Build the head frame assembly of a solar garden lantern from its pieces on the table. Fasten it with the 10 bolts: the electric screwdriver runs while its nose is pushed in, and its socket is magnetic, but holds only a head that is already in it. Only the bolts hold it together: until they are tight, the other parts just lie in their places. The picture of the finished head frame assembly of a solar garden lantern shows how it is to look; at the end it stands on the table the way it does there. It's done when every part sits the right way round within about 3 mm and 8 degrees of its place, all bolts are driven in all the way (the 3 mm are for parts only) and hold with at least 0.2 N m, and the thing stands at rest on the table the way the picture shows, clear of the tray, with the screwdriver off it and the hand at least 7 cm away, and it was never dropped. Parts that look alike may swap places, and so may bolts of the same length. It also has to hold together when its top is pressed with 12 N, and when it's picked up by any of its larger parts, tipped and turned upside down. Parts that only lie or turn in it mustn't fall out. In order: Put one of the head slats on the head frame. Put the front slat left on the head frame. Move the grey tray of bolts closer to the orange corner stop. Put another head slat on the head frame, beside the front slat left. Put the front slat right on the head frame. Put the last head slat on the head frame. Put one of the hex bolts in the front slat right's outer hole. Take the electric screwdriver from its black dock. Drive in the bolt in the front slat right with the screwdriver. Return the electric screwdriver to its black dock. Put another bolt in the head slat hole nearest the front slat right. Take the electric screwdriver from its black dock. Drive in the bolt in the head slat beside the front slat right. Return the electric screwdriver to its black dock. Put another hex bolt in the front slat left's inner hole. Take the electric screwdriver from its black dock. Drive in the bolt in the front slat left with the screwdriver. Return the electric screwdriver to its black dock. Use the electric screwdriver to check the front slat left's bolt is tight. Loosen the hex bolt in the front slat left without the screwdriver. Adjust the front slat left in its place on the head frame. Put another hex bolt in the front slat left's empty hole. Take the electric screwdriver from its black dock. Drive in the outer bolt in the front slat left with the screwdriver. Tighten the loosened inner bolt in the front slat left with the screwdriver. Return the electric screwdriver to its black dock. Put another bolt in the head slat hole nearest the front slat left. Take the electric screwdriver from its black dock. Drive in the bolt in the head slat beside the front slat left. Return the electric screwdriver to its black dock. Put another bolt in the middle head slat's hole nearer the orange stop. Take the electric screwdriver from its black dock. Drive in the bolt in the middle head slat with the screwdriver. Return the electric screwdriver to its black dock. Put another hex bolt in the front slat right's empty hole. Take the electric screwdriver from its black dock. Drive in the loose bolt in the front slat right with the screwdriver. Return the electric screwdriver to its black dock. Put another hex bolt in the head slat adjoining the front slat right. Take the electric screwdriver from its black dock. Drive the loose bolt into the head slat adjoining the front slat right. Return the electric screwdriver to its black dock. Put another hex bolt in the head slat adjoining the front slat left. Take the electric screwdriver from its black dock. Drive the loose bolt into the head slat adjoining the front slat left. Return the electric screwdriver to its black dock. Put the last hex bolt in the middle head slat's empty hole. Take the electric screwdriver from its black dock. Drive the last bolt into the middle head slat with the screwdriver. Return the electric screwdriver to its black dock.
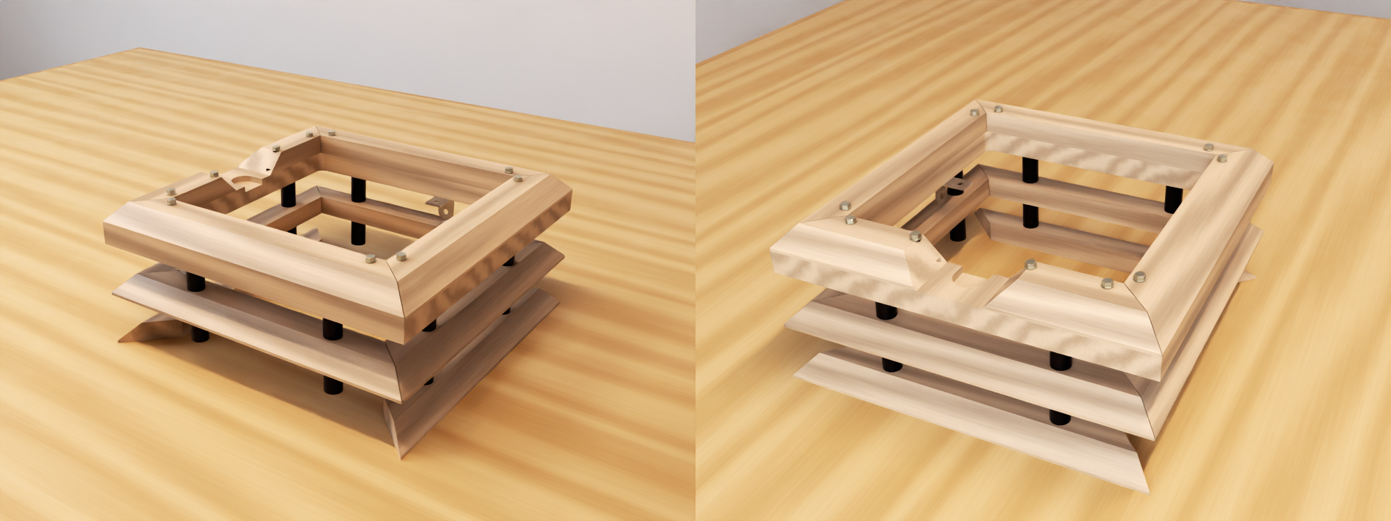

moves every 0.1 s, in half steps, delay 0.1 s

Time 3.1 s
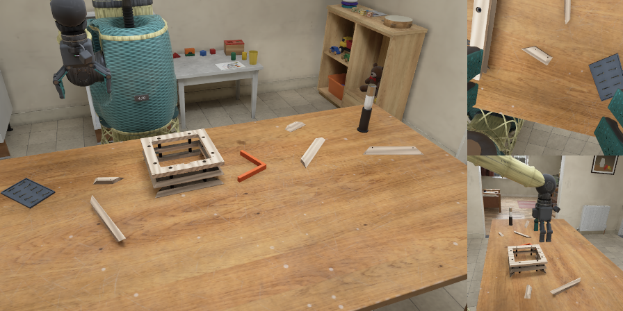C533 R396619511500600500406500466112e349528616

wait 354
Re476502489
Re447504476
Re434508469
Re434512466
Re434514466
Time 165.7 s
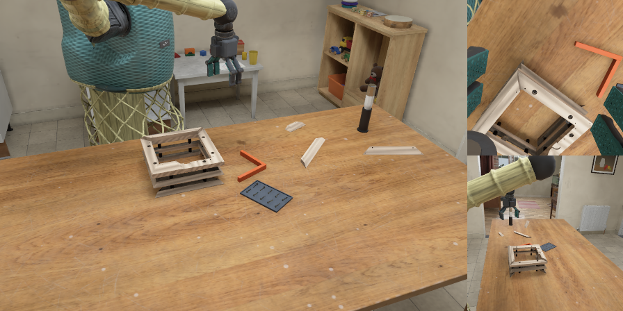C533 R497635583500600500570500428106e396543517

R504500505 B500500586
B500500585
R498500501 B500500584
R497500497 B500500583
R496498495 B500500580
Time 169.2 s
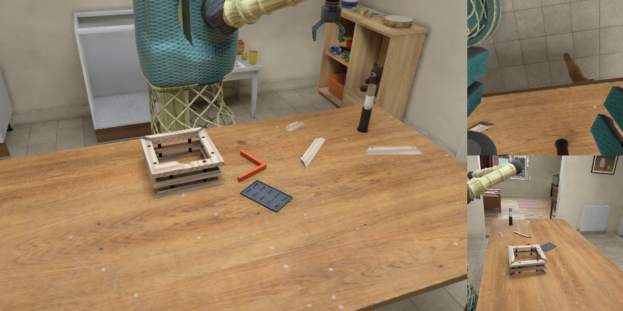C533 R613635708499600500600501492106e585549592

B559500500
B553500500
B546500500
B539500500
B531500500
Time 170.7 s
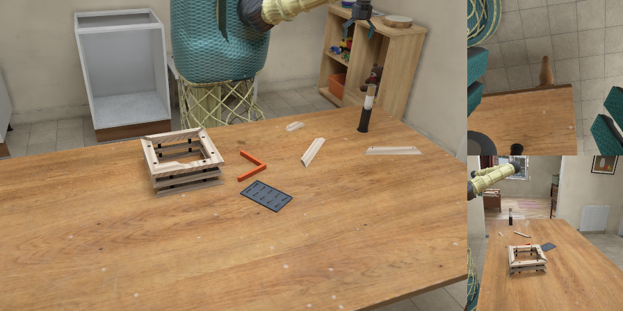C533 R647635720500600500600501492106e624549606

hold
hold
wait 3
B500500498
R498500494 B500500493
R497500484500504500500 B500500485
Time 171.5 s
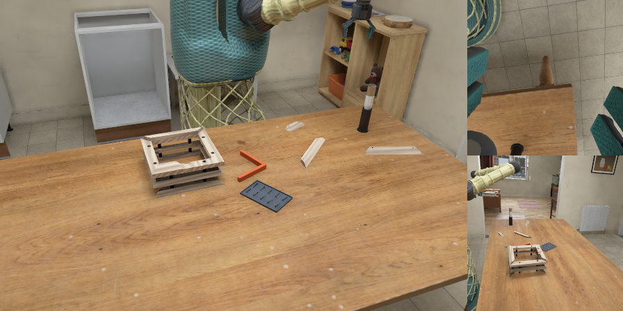C533 R647635720500600500600500491106e623549605

R497498471500506500500 B500500478
R496498467500506500500 B500500470
R495500465500506500500 B500500463
R494500467500506500500 B500500456
R492498468500506500500 B500500450
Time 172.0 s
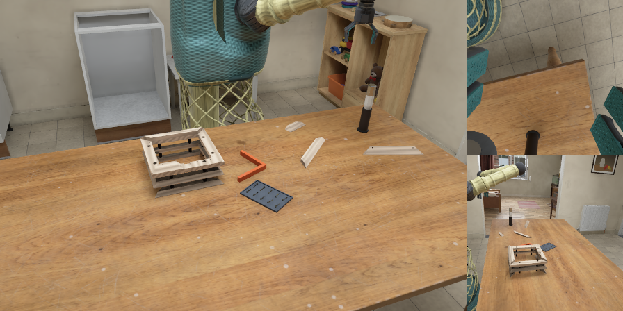C533 R644635696499600500597501476106e600553582

R490498469500506500500e477522472 B500500444
R490498472500506500500 B500500439
R490500475499506498500 B500500434
R488500476497506500500 B500500429
R488498479498504501500 B500500424
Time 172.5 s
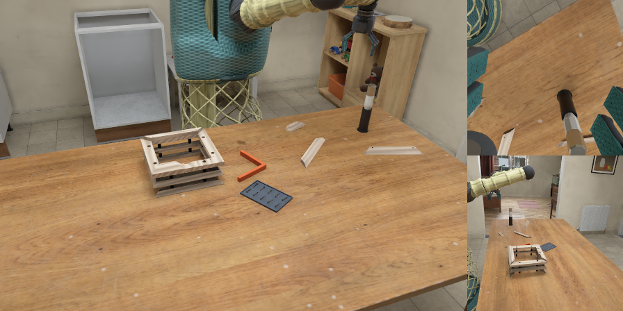C533 R632635660500600501588500453106e567557561

R488498482500504500500 B500500421
R489500486500504500500 B500500419
R490500490e485516491 B500500417
R492498493 B500500416
R495498497500502500500 B500500415
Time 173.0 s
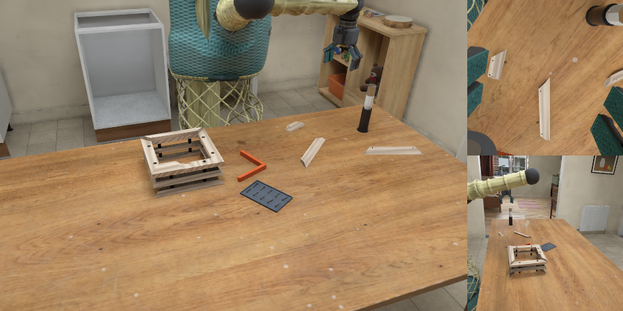C533 R603635618500600501568501426106e509561545

R496498498 B500500414
R497500500 B500500415
B500500416
R504500505 B500500419
R508498507498498501500 B500500422
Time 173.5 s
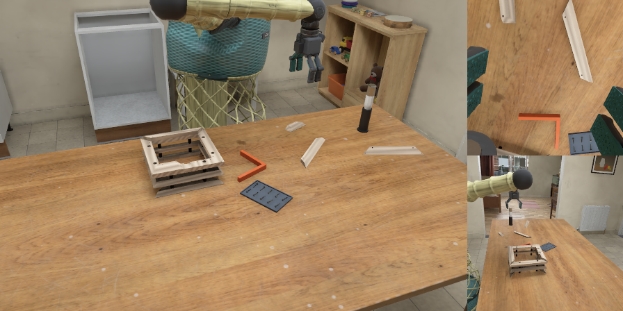C533 R562635590500600501541501409106e449562550

R513498507 B500500425
R515498506 B500500428
R518500506500496500500 B500500433
R521500506 B500500439
R523500507500496500500 B500500444
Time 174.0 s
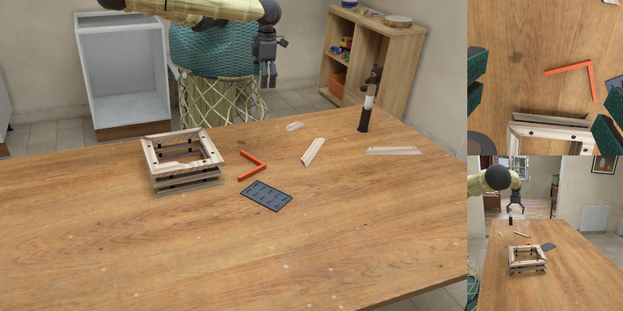C533 R525635577500600501516501401106e407559567

R526498507498496501500 B500500450
R528498506500494500500 B500500456
R531498503500494500500 B500500462
R532500502500494500500 B500500470
R535500502500494500500 B500500477
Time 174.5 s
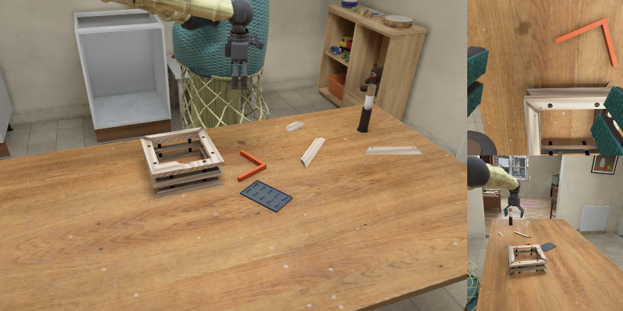C533 R505635574500600501503501400106e387555582

R538500505500494500500e535488482 B500500485
R538500505500492500500 B500500492
R535500502500492500500
R532498502
R523500502499498498500
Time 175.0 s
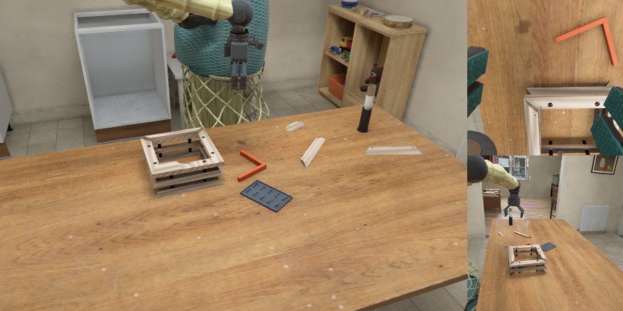C533 R506635574500600501504501400106e390550583

R513500503499498498500
hold
R501498502
hold
R500500500
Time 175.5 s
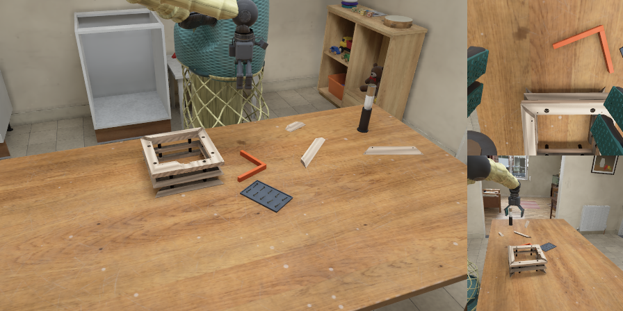C533 R510635575500600500505500400106e393549582

hold
hold
hold
hold
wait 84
R504500502
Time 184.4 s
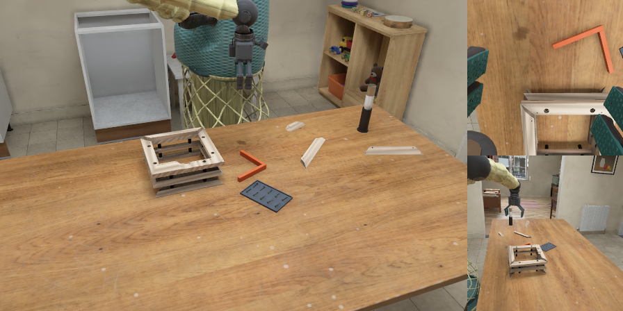C533 R510635575500600500505500400106e393549582

R507502502500498500500
R515508503502494499503
R527518501502488499500
R541526503503484497496
R555534504505478496500
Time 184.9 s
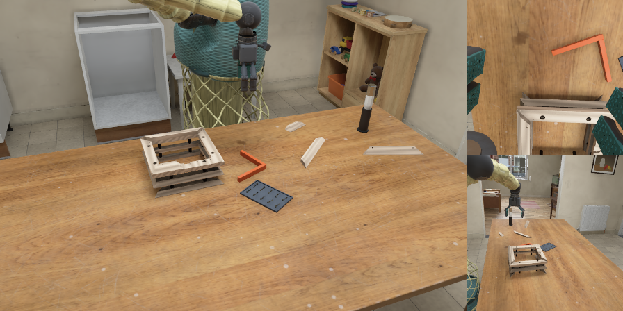C533 R514638575501600501512501401109e396549580

R566540506506474495494e568512463
R575546506506470495500
R579550505505468493500e579524461
R582552506505468493497
R582552506507468492495
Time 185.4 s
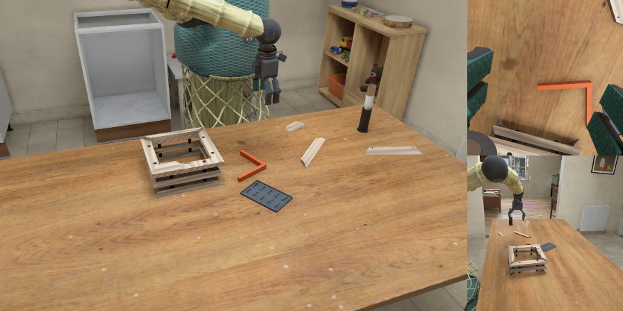C533 R533650576503600508537506407097e415551571

R582552506505468491500e576538467
R582554506505468491497
R583554505505468491500
R582552506504468489500e574548476
R583552507504468489500
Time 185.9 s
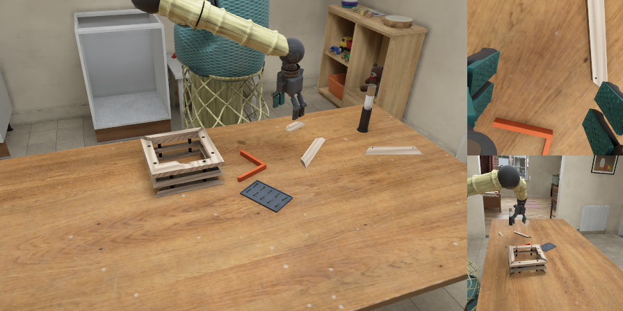C533 R555664578506599515563508423092e438561562

R580552507504470489495
R582550509503470487500e570554485
R577550510503470487500
R569548506504472489500
R557548503502478490500e549550494
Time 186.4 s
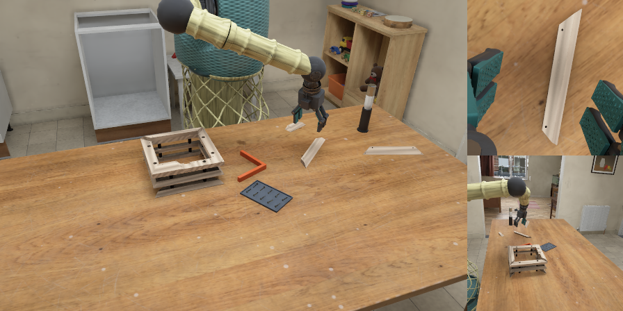C533 R576678580510597521583504444087e457574558

R541550503499486493500
R525550503499492496503
R511544501500496497500e513532497
R504532502500498497494
R500522500
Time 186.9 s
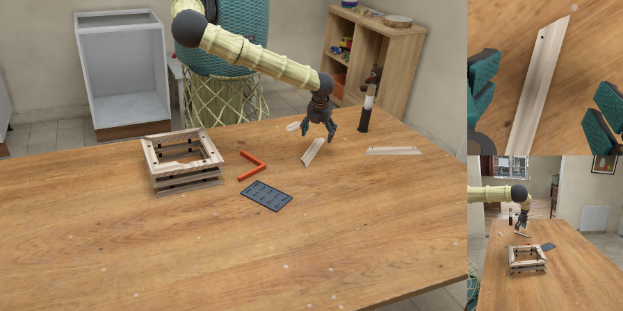C533 R584690580511596524588501453090e468585557

R500512500
hold
hold
hold
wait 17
R498502501500500500489
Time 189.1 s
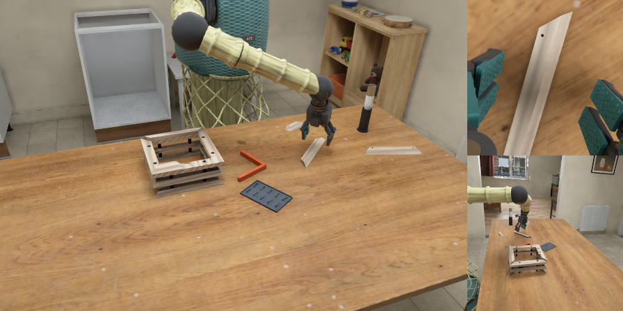C533 R584693580512596523589500453084e468587556

R497508500
R496516498500500500469
R493524498
R493530498500502500480e499518498
R496528498
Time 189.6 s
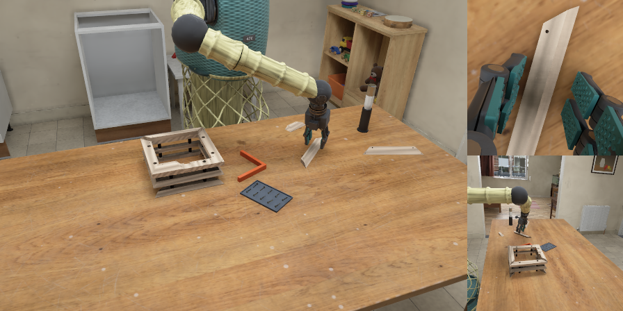C533 R582697580512596524588500453043e468588556

R499522498
R501514502
R501510502
R501508502
R498506501
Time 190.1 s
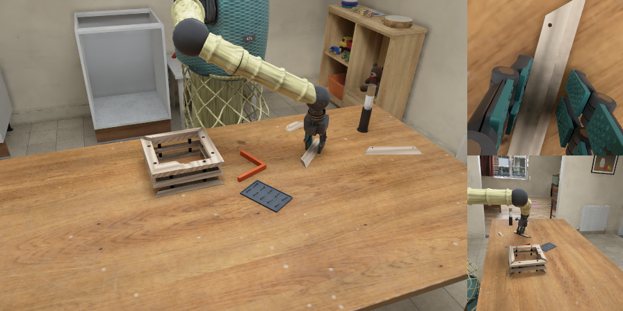C533 R582701580512596523588500453036e468592556

hold
hold
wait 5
R500504500500500500494
hold
hold
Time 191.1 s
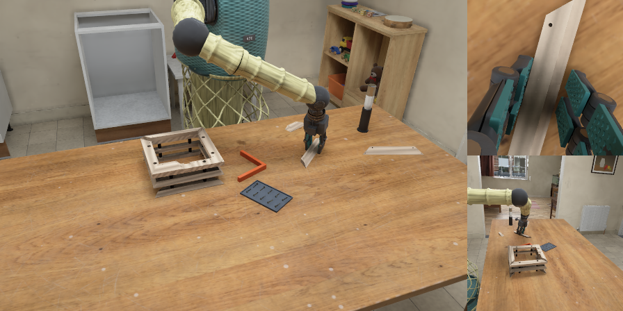C533 R582701580512597523588500453032e468591556

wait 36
R498500501
R498494501
R496480501500502500500
R490464498500506503500
R478460492500510503500
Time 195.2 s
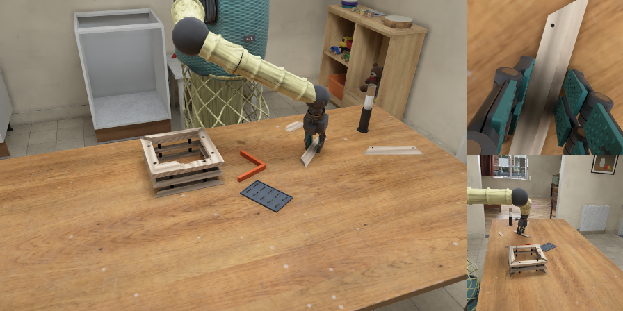C533 R582700580512597523588500452032e468590556

R463468486498518504500e460472499
R445474480498524507500
R434472476498530507500
R426472475498534507500e427464505
R421470472496536508500
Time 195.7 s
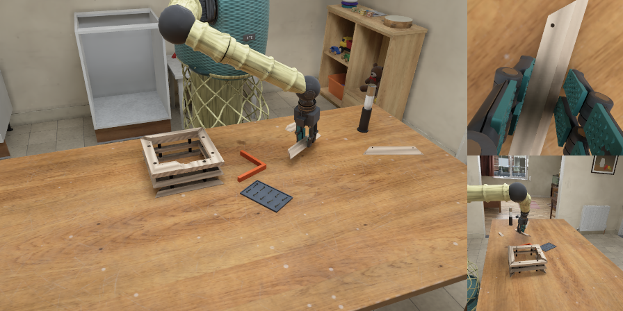C533 R570691576512597519577503437032e456581556

R419470470496538508500e422466512
R421468469498538507500
R422470470498536507500
R423466472497536505500e424468518
R422468473497538505500
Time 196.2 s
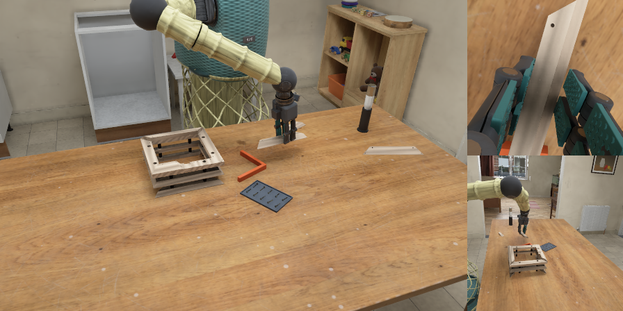C533 R549683568512599512551504414032e435571560

R421468472497538505500e422476522
R421470472497538505500
R422468473497538505500e420482529
R422466473498538504500
R419468473497538503500
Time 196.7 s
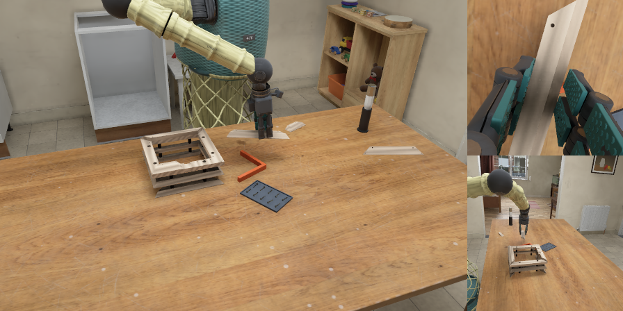C533 R527675560512599505518502402032e413565566

R419470470497538503500e418496538
R419470470497538503500
R421468469497538503500e420506541
R423466472496538501500
R425468474496538501500
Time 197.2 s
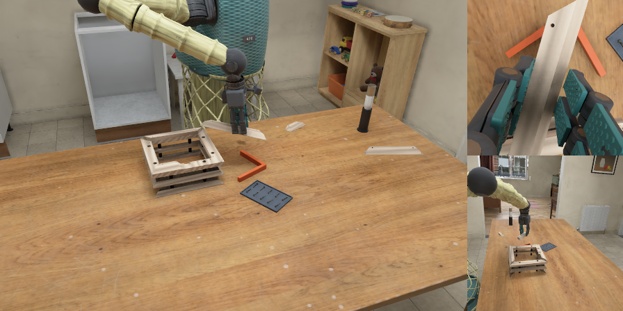C533 R506667553512599498482500402032e390565577

R423468472496536501500e425518548
R421468469494538499500
R419470470496538498500
R422470470496538498500
R424470469496538498500
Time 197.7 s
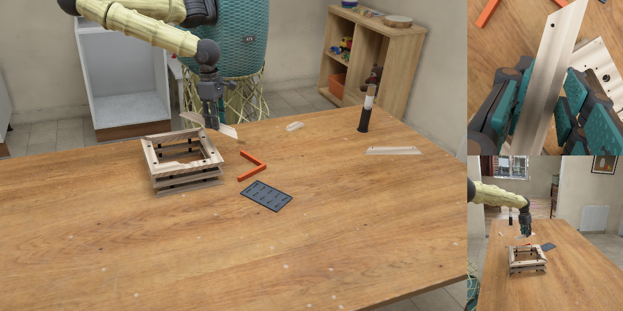C533 R485658545511599490449497414032e369570591

R421470469496538498500
R418468469496538498500
R419468470496538495500
R419470470496538495500
R419482470496536495500
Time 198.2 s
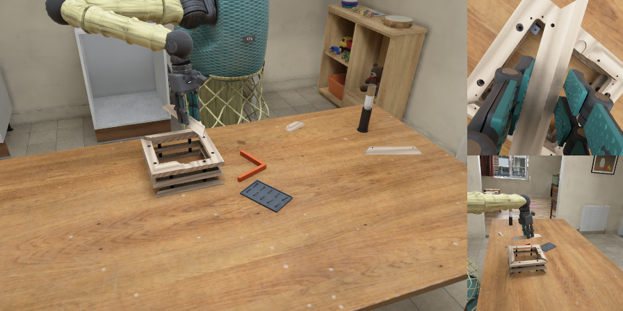C533 R463650537511598483423497437032e353582605

R423500472496536495500
R434526476496532495500
R455552482496524498500
R473566489497514500500
R488566494
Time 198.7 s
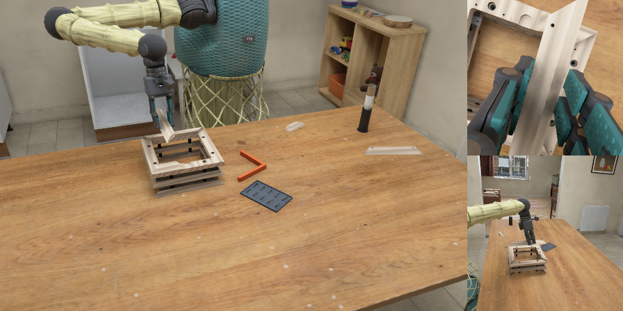C533 R445654531510597477407500462032e343598616

R494556499500502500500
R501542502
R503530503
R501520502
R500512500
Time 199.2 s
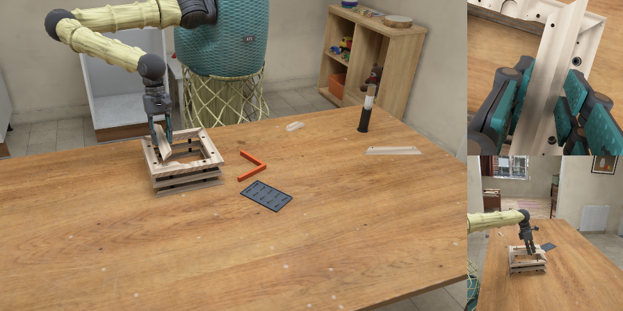C533 R443668530509597476406500465032e343600617

hold
hold
hold
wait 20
R494500499
R485502494
